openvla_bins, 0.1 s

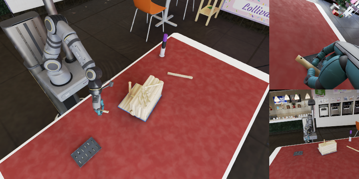R -179 119 868, 15 60 79, -17 80 -57, 1, tips 15 30 90, 16 50 92, 6 38 53. Base. Camera 946, 1 -61 -79

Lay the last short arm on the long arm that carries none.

143 119 132 129 118 117 0 128 128 128 128 128 128 128 128 128 128 128 128
